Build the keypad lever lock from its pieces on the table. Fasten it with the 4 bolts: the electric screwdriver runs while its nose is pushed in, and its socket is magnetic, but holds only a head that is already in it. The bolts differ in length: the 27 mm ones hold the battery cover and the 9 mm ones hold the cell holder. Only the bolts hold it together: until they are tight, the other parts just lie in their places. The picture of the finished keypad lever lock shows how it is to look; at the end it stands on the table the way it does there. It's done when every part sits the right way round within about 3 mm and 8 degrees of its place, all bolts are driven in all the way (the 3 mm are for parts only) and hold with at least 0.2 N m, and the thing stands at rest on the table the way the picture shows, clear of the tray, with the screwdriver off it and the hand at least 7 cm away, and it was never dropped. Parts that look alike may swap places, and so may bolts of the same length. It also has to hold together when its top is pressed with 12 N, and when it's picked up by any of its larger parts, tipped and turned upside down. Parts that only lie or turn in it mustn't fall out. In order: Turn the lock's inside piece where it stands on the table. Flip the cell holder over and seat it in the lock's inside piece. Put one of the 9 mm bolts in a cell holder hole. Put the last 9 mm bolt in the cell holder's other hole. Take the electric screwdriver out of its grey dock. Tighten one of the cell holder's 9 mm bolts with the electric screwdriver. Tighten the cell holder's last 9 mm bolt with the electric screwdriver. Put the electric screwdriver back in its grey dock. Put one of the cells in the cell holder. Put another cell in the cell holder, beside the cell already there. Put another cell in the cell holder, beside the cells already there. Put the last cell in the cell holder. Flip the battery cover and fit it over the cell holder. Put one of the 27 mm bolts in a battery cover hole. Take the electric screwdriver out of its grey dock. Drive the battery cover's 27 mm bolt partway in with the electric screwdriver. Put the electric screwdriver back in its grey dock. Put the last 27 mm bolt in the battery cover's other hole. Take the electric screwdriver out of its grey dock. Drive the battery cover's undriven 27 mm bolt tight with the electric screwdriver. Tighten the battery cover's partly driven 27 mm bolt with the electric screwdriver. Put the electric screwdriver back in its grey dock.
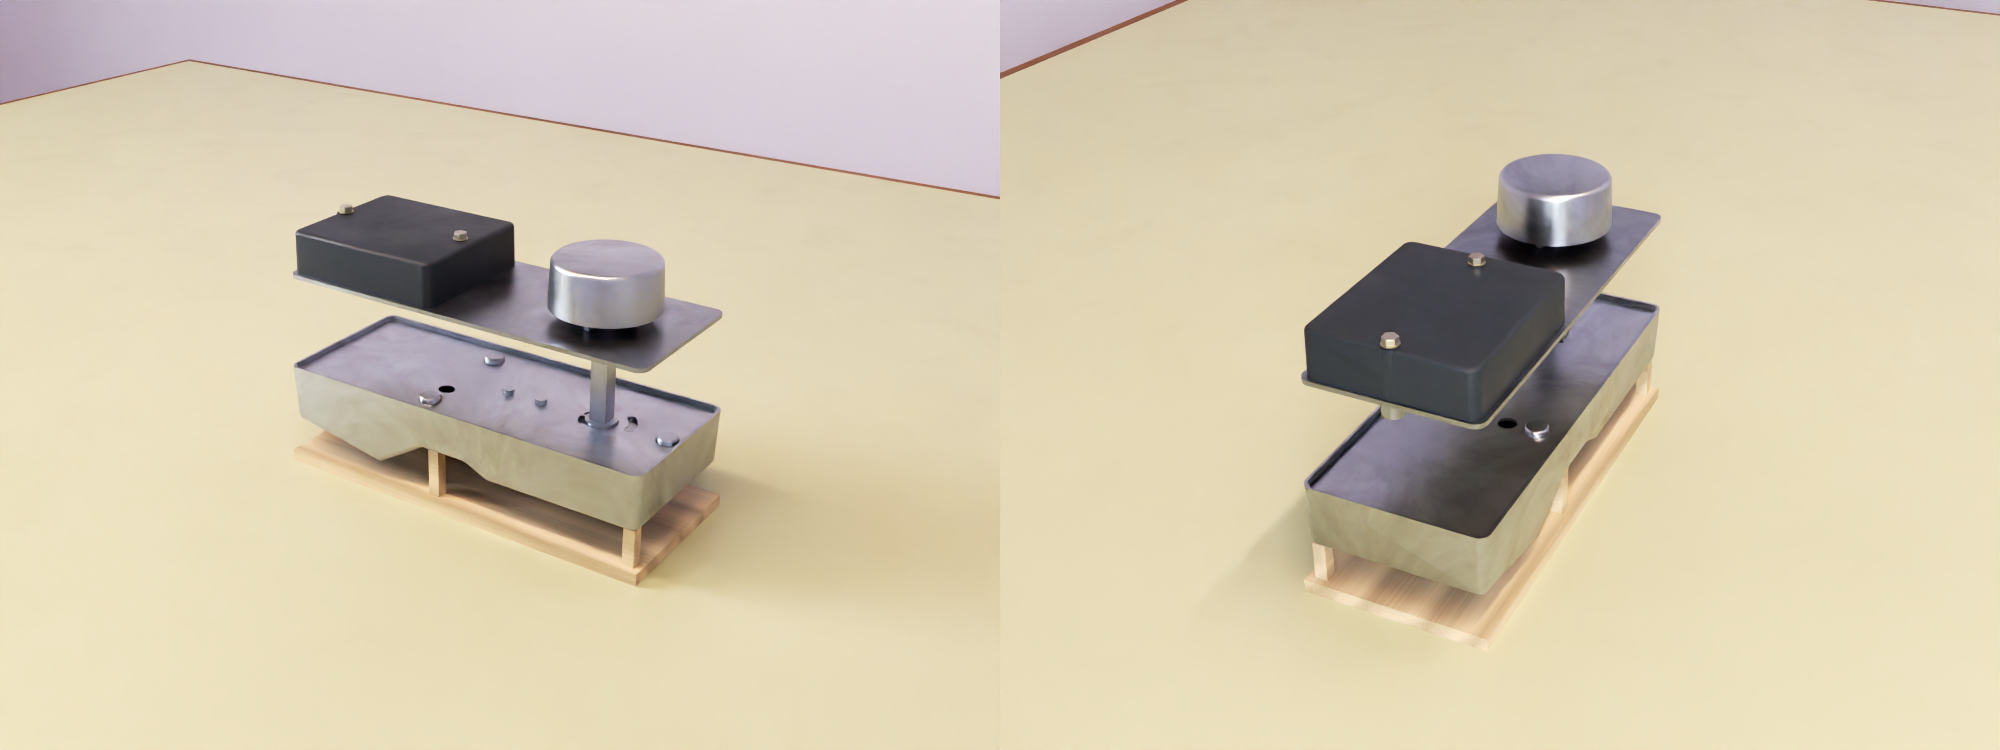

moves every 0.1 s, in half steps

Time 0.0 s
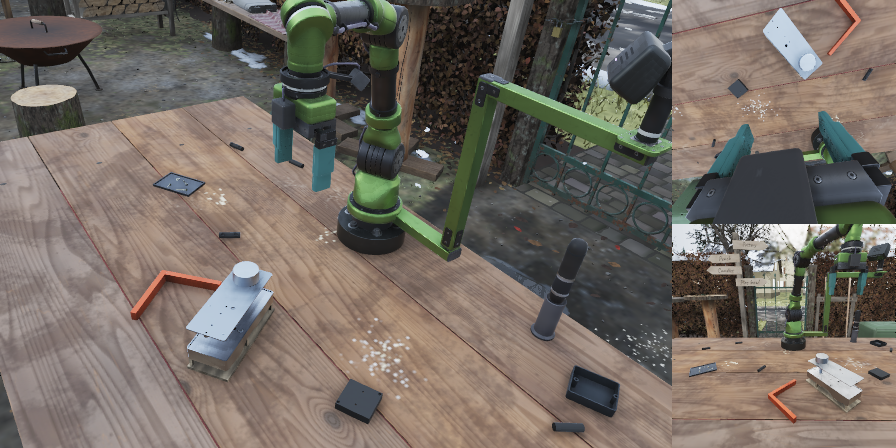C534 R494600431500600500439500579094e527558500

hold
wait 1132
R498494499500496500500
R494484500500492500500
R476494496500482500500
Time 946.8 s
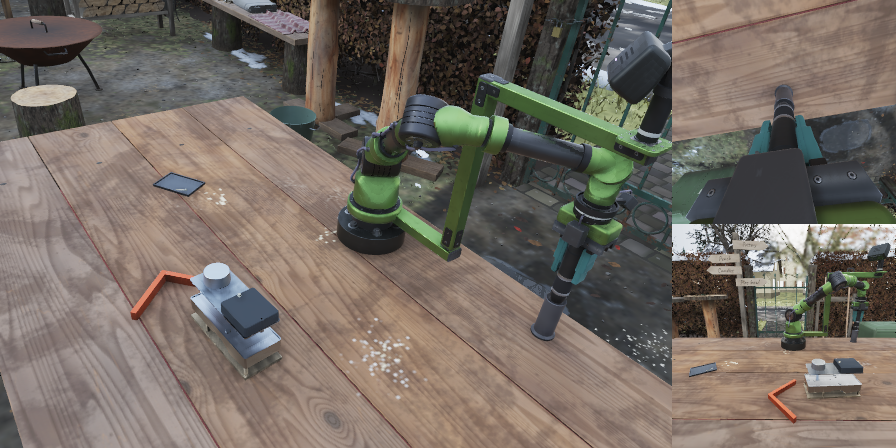C534 R620650440501600501439500580033e544586457

R500504500
hold
R499500498500500500500
hold
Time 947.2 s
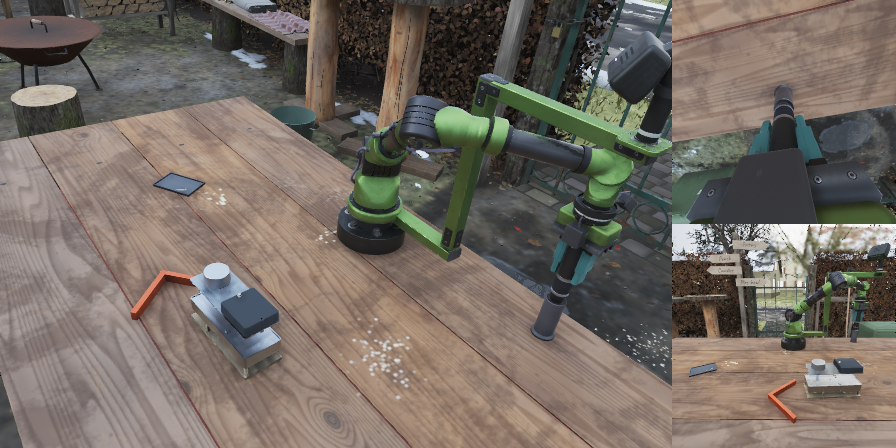C534 R620650440500600501439499580033e544586456

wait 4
R500500500
hold
hold
hold
R499502498498500501535
hold
R499500498500500500537
R494494493501500498500
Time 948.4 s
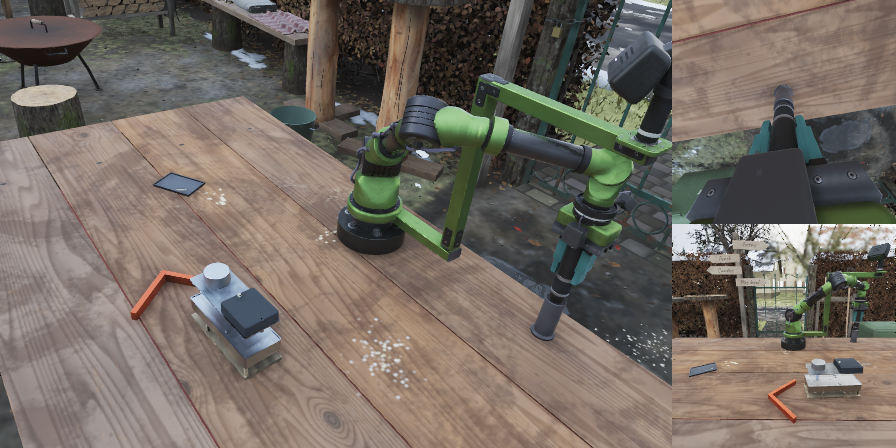C534 R620650440501600501439499580036e544586456

R487490489504500493500
R479492485508500490500
R471496479511500487500
R466498474512500484500
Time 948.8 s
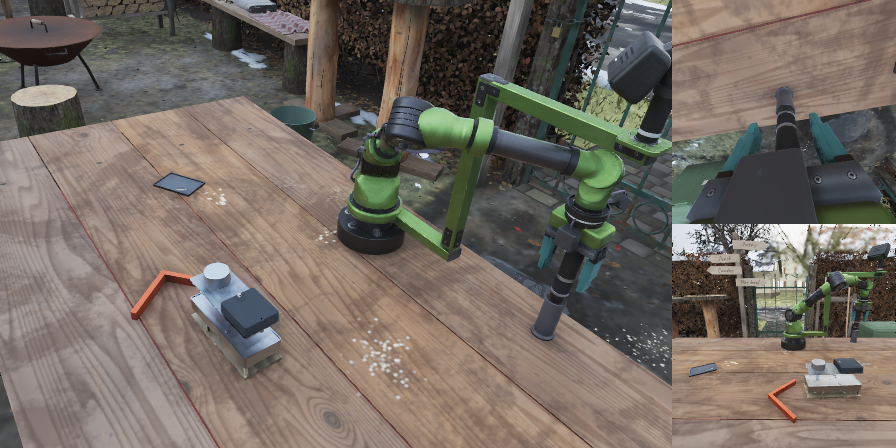C534 R615648437508599506440500580070e537587455

R462496473512500484500
R457494470511500487500
R449492466508500490500
R447490465506500492500
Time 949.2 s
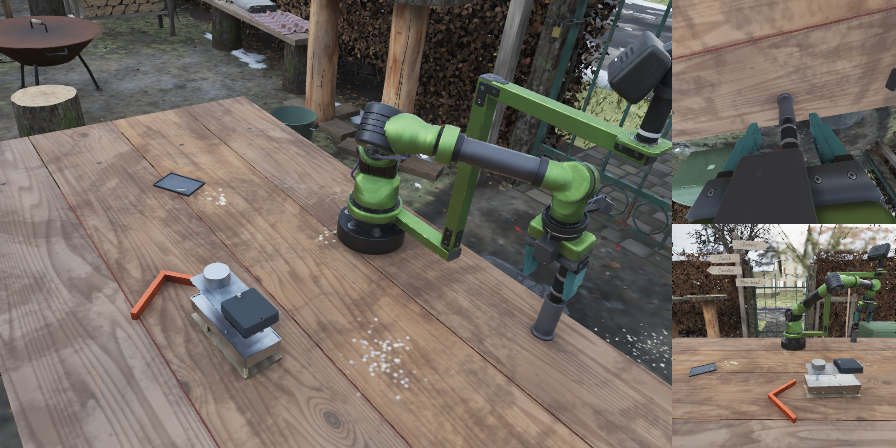C534 R607647431518598514440500580070e525589455

R447490467505500495500
R458492474505500496500e469508502
R470494481503500497500
R484498488
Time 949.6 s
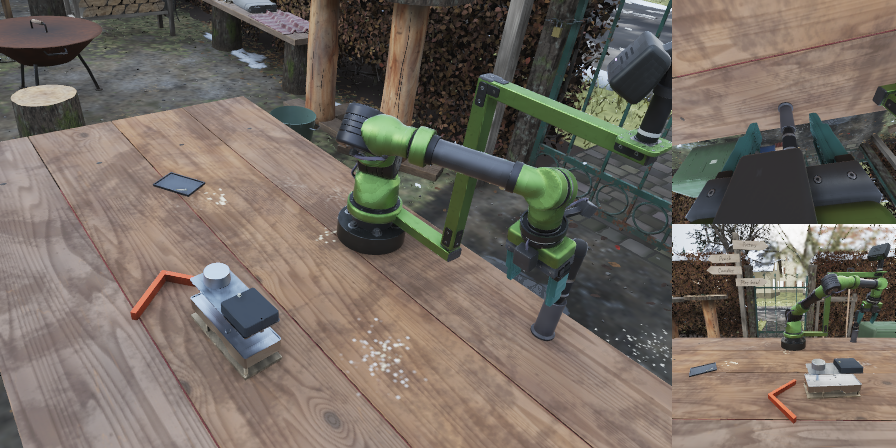C534 R597645424522596517440500580070e518590455

hold
R500500500
hold
hold
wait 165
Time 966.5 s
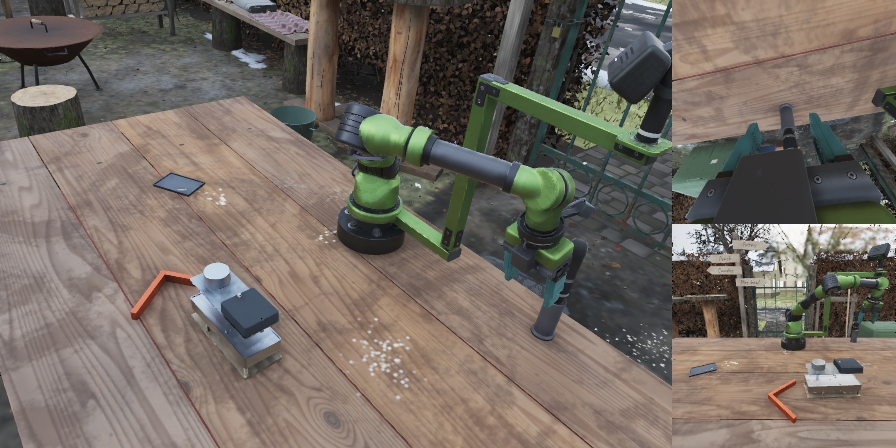C534 R596645423522596517440500580070e518590455

R496496499500502500500
R484488494499506502500
R463482487497512505500
R434482479496514507500e465484524
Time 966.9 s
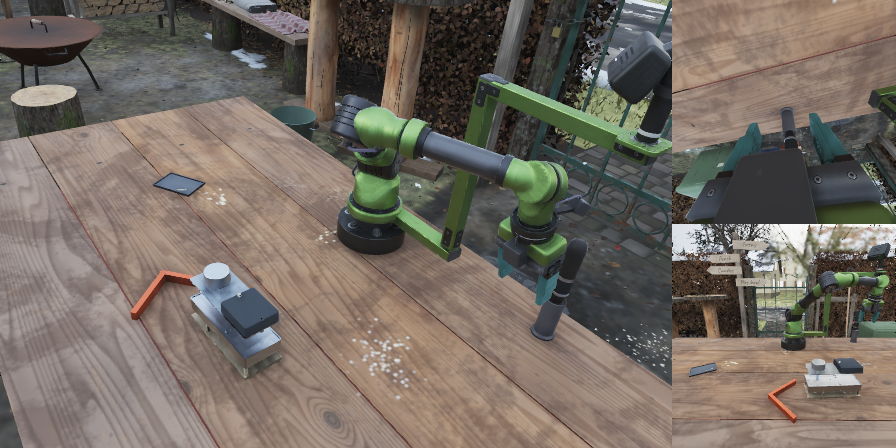C534 R590642422521597514445499583070e516588457

R414486474496514507500
R404492474495514505500
R401496479497514505497
R400498484498512507507e452492536
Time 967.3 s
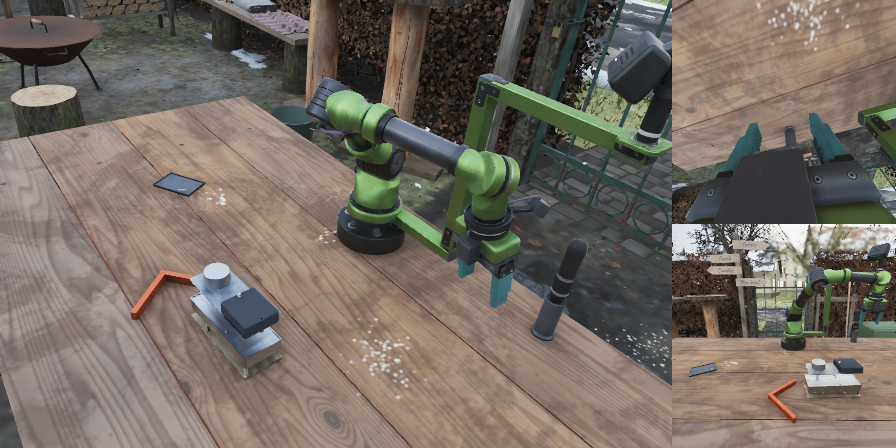C534 R569641416518598510454500589070e505585465

R397498487498512507490
R398500491498512507500
R399500496498510507500
R399502501498510507491e460496542
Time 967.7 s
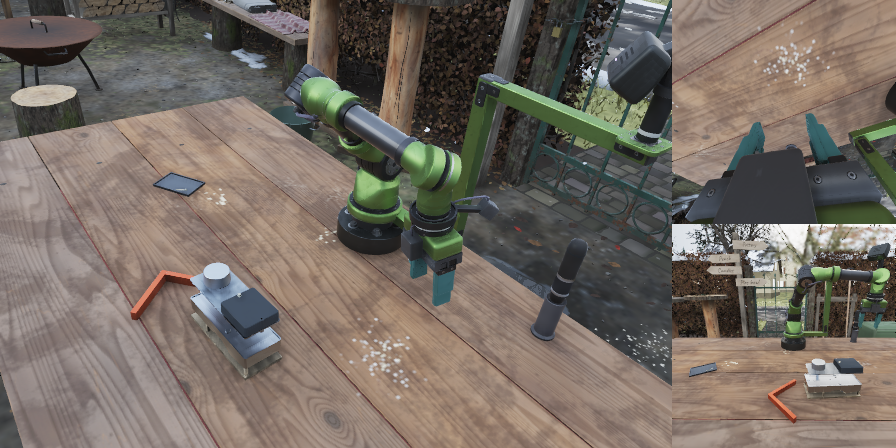C534 R547641415514599506461500592058e496583474

R397502503500510506493
R398502505499510504500
R399502511497512505496
R399504517498512507500e472496549
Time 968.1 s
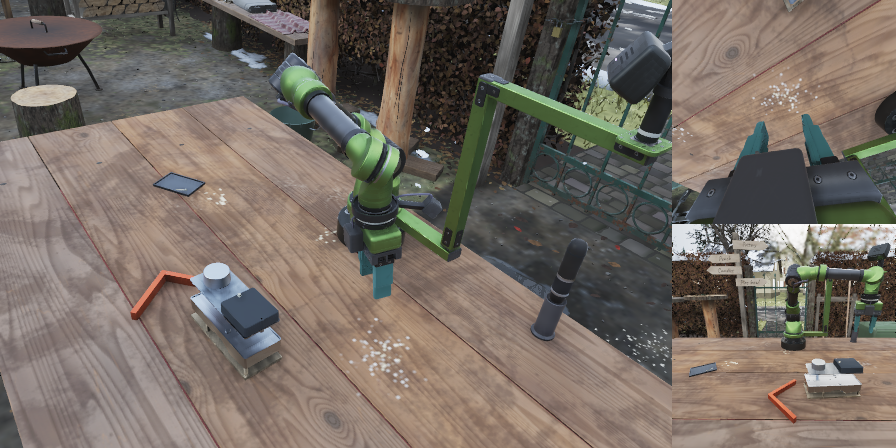C534 R524641417511599503469500595049e488582485

R400504521500510506496
R401504525500510506500
R402506529500510506497e479498551
R405506532500510506500
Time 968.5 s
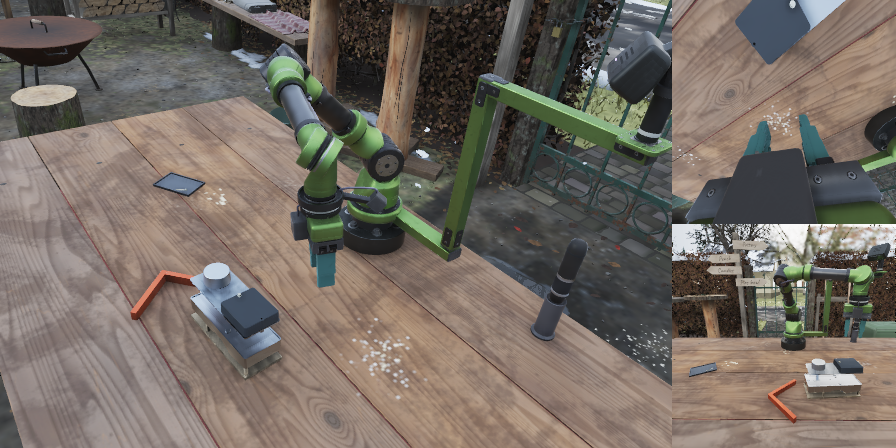C534 R503642422507600502477500597042e483581496

R406506536500510506496
R407508540500510506500e485500552
R408508544499510504496
R409508548499510504500
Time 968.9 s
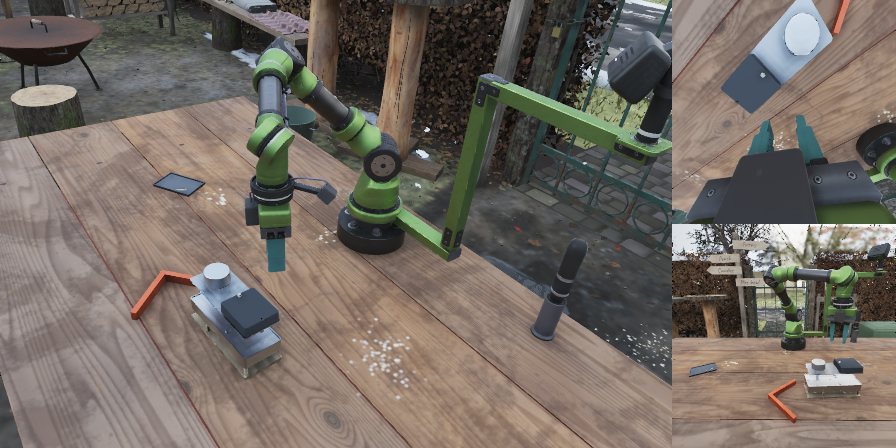C534 R482644431504600500484500599034e479581507

R412510551500510506497e493502552
R416510556500510506500
R417510560500510506496
R419510561502510506500e499504548
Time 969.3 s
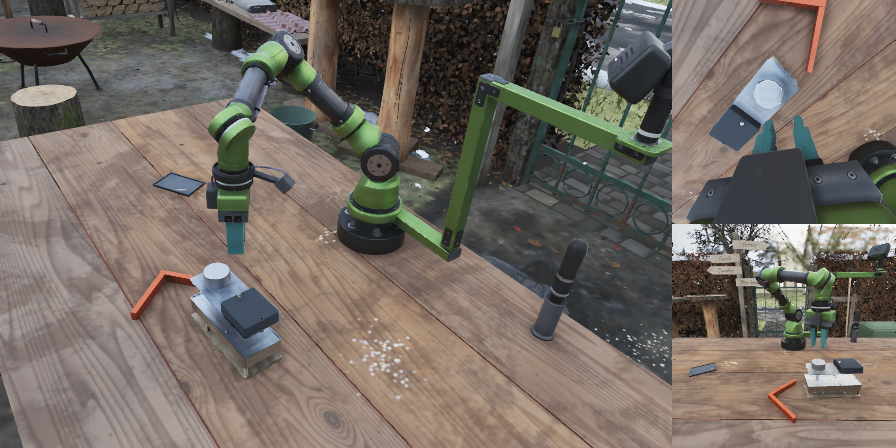C534 R464646444499600500492500600027e478581519

R422510563502510506497
R425510566500510506500
R428512571500508506496e504506551
R433514574501508504500
